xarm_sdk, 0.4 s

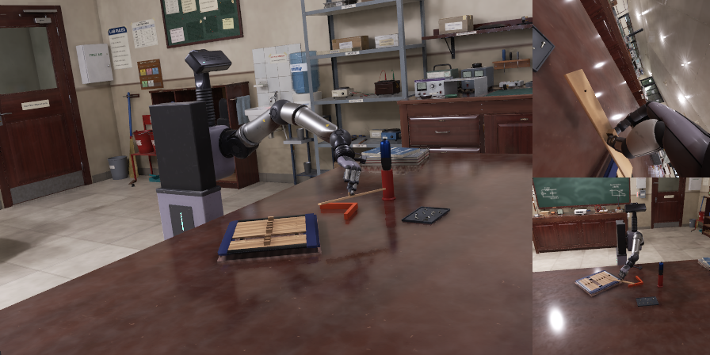R -171 -772 111, -41 -4 -91, -55 -78 28, 0, tips 13 31 104, 14 46 105, 5 38 53, -9 36 47. Base. Camera -1614 -1618 526, 76 62 -20, 61 -79 -11
arm.set_servo_cartesian([-171.3, -772.0, 111.3, 162.7, 17.1, -40.5])
arm.set_gripper_position(0)
arm.move_thumb(13.4, 30.5, 104.0)
arm.move_index(14.1, 45.9, 105.2)
arm.move_middle(5.4, 38.1, 52.7)
arm.move_ring(-8.7, 35.9, 46.7)
base.move(0.0, 0.0, 0.0)

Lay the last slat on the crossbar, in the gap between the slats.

arm.set_servo_cartesian([-261.9, -709.4, 76.9, 161.8, 18.8, -51.5])
arm.set_gripper_position(1)
arm.move_thumb(14.2, 41.4, 100.0)
arm.move_index(14.9, 36.0, 101.8)
arm.move_middle(5.4, 38.1, 52.6)
arm.move_ring(-8.7, 36.0, 46.6)
base.move(-0.1, 0.0, 0.0)
